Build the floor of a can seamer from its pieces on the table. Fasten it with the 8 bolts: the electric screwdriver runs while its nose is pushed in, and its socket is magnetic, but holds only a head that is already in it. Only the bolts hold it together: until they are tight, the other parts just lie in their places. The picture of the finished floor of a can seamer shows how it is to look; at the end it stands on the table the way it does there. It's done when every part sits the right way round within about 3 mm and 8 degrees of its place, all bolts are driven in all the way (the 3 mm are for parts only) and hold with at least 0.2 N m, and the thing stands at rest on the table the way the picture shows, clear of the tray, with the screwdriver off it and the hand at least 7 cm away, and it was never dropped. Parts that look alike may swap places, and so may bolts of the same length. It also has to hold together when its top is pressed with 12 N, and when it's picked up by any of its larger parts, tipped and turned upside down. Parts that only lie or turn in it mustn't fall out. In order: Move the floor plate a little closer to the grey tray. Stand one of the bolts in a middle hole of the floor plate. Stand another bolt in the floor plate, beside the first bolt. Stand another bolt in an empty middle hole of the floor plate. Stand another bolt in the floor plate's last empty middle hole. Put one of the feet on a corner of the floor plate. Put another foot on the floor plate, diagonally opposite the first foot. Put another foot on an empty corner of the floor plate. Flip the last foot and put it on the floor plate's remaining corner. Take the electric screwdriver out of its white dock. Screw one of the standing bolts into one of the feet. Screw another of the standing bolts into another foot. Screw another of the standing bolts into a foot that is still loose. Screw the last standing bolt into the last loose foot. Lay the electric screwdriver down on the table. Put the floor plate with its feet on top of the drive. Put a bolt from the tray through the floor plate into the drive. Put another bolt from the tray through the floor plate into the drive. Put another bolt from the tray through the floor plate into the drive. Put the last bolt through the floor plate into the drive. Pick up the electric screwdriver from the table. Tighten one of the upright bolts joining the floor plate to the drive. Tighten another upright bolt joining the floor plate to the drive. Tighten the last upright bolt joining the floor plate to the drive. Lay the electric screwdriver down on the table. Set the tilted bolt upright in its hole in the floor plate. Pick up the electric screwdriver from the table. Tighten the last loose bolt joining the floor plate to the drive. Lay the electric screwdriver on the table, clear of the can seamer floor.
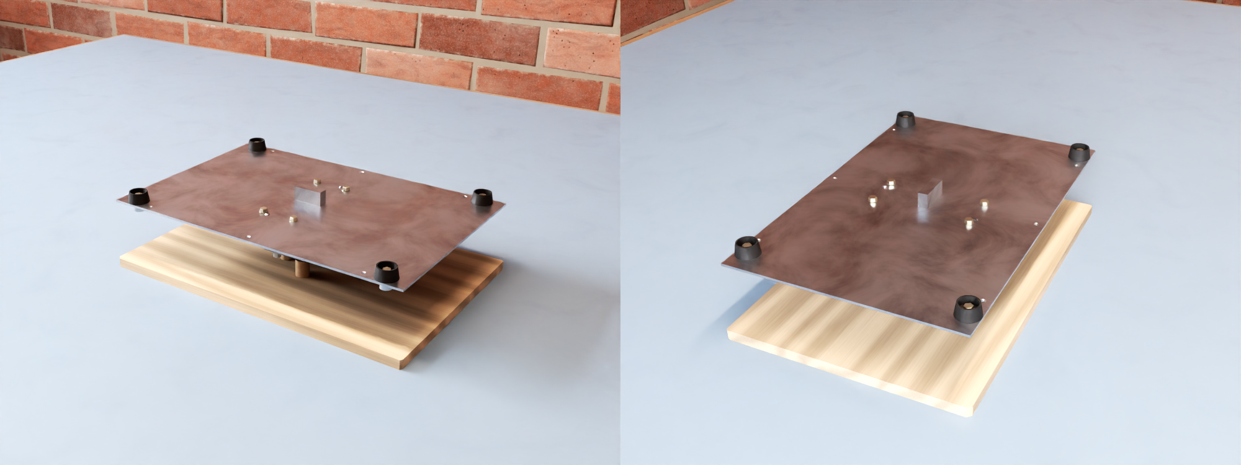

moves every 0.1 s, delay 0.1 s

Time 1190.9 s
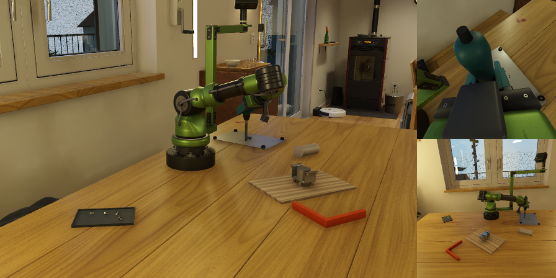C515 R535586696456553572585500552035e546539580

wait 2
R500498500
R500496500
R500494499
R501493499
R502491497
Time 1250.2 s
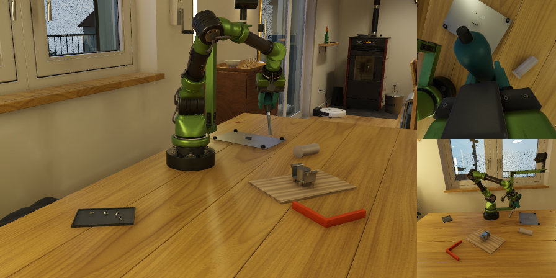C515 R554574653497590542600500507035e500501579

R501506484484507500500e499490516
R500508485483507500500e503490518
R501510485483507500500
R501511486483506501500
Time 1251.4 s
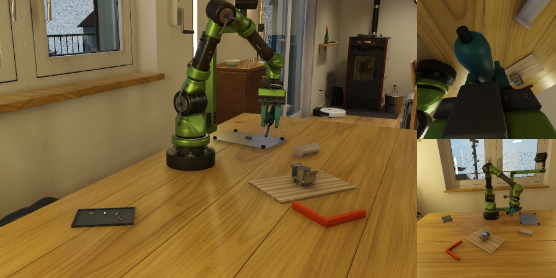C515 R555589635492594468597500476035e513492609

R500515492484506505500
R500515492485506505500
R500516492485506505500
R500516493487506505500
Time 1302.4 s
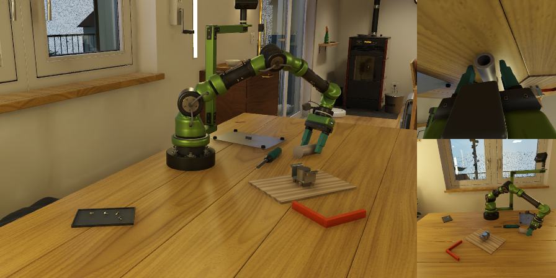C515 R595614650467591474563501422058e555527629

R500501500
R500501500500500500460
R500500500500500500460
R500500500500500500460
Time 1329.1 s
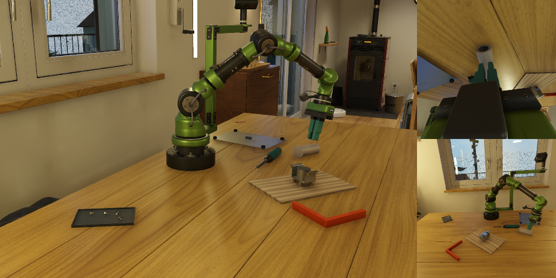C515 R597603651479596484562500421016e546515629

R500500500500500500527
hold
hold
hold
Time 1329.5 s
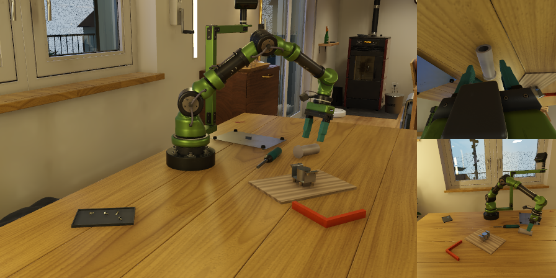C515 R597603651479596484562500421058e546515629

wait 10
R500504500499500501500
R499510499499500502500
R498513499498500502500
R498514499498501502500
R498513499498501503500
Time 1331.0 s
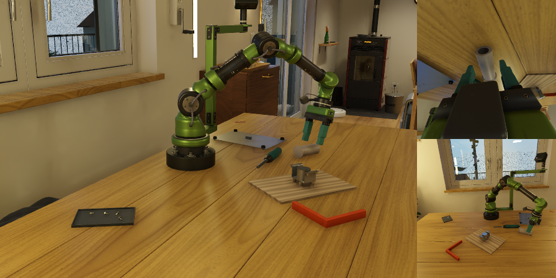C515 R597607650477596482562500421058e548517630

R498511499498500503500
R499510500
R500508500499500500500
R500505500
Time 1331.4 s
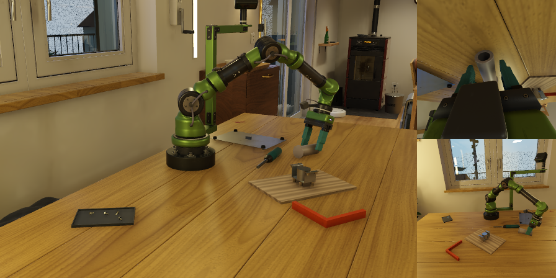C515 R596612650473594480561500421058e550521631

R500503500
R500502500
R500502500500500500460
R500501500500500500460
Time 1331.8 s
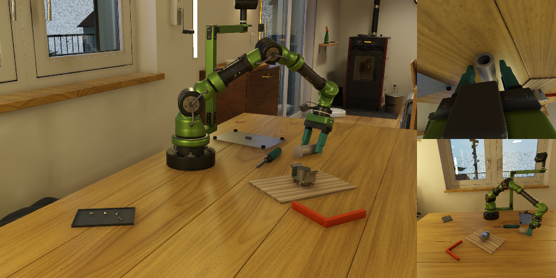C515 R596614650473594479561500421058e551521631

R500500500500500500460
R500499500500500500460
R500500500500500500490
R500500500500500500490
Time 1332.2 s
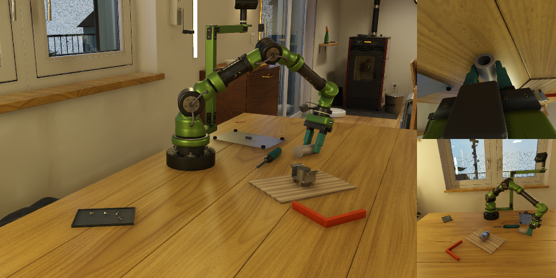C515 R596614650473594479561500421040e551522631

R500500500500500500490
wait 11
Re497498510
hold
hold
hold
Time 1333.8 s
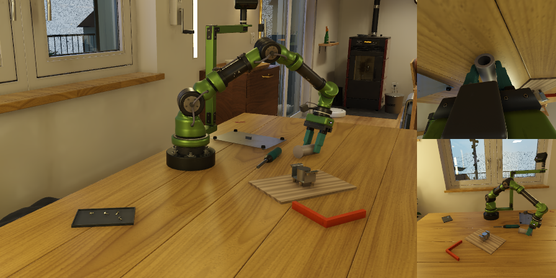C515 R596614650473594479561500421040e550521634

hold
R500499500
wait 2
R500498500
R500497500
hold
R500496500
R500495500
R501494500
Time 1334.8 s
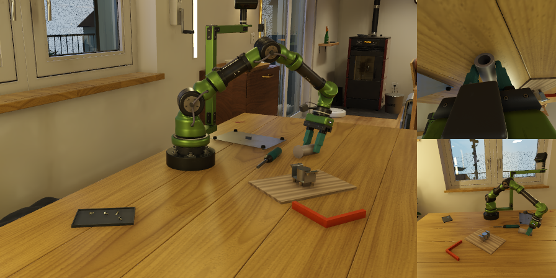C515 R596614650474594479562500421040e550521634

hold
R501495501
hold
hold
Re498499505
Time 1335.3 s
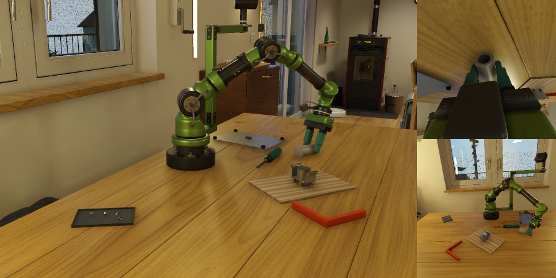C515 R596613650473594479561500421040e550520634

hold
hold
hold
hold
hold
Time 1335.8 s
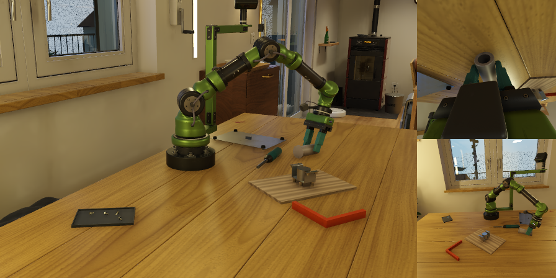C515 R596613650473594479561500421041e550520635

hold
hold
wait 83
R500499500500500500517
hold
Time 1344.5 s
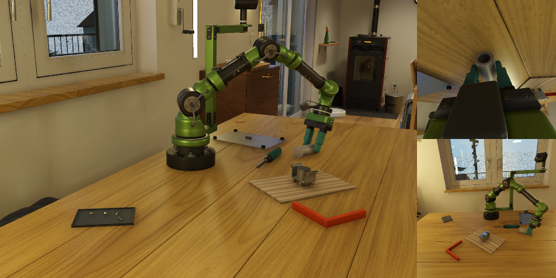C515 R596613650473594479561500421041e549520635

hold
hold
hold
hold
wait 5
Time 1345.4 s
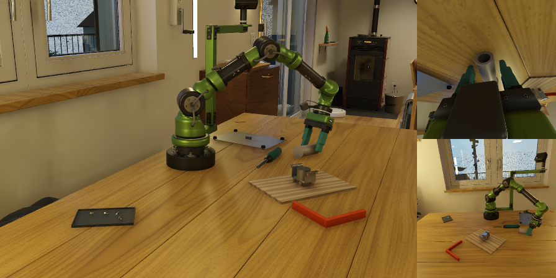C515 R596612650473594479561500421058e549520635

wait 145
R500499500
R500493500
R501484500500500500466
R499475502500499500500
R496470505501497500500
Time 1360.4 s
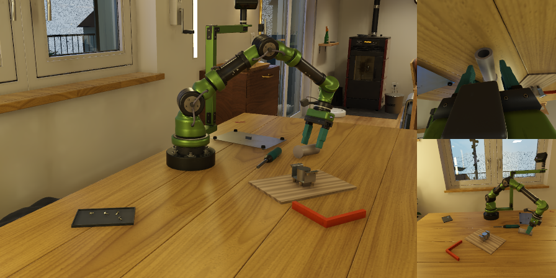C515 R596607650473594479561500421057e548519635

R492469509501491500500
R487470513501485499500
R485473515502483498500
R487476514502482498500
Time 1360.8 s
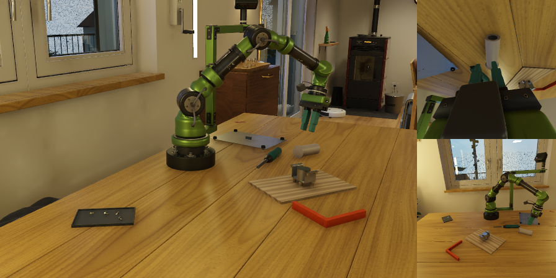C515 R592594655478595477573500432024e542511635

R486478515502482498500
R485478516503482498500
R485480517503482499500
R484482518503482499500
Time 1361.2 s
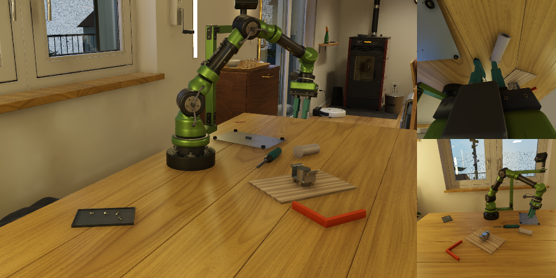C515 R585584662488596476589500455024e532502635

R483483517504482499500
R481484517504482500500
R480486518503482500500
R479489520503482499500
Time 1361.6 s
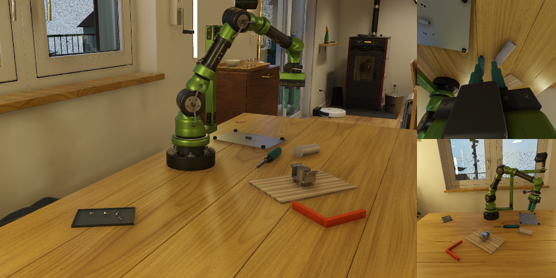C515 R577577669496598479598500482024e524497634

R478493521504482500500
R478498521504483501500
R478503520503483500500
R478508518503482500500
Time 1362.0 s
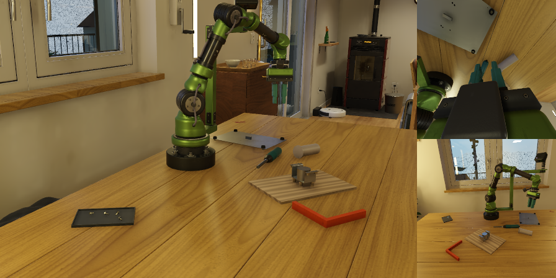C515 R568575678501599484600500509024e517493634

R480512518504482501500
R481516518504482502500
R481518516504482502500
R482519515503482501500
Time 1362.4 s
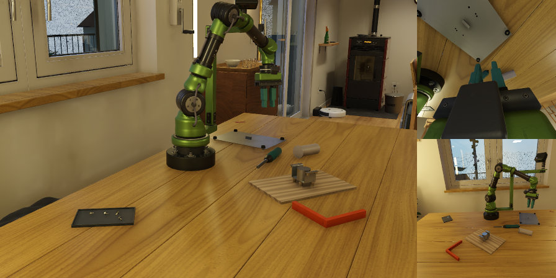C515 R559581686503599490593500536024e514492634

R483520514503482501500
R484522513503482502500
R484523513503483503500
R484524512503483503500
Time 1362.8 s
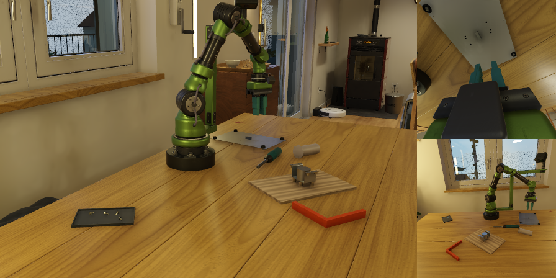C515 R551590692503600495580501561024e516493636

R485523511503484502500
R486521510502485501500
R488520509501488501500
R490521508501492501500
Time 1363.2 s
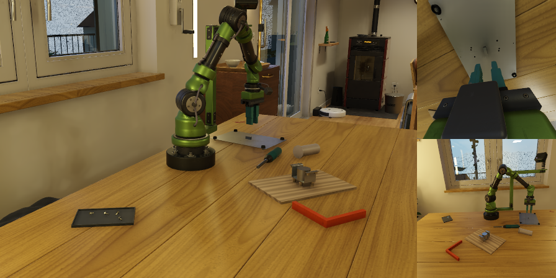C515 R544600697501600499563500578024e521496639

R493519506
R497515503500499500500
R499508501
R499503500
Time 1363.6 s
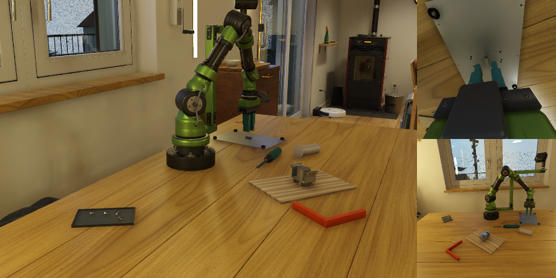C515 R542607699500600499558501581024e525499642

hold
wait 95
R500501500
R501505500
R501509500
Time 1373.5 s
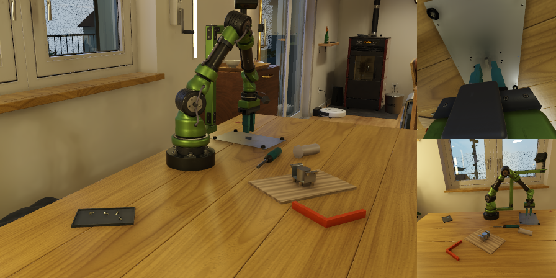C515 R542608699500600500559500581024e526500643

R500510500
R500510500
R501509500501500500500
R501507500
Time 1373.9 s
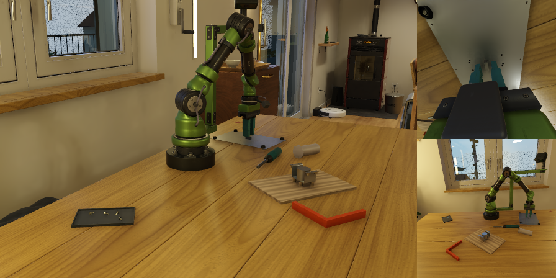C515 R542613699500600500559500581024e528502645

R501505500
R500504500
hold
R500501500
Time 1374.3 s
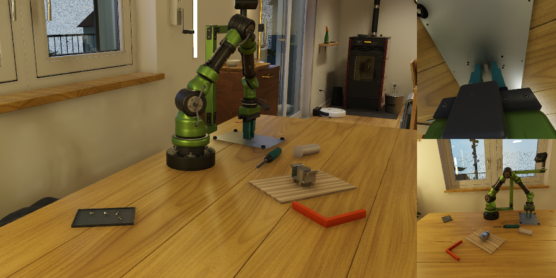C515 R542615699500600500559500581024e529503645

R500501500
R500501500500500500476
hold
hold
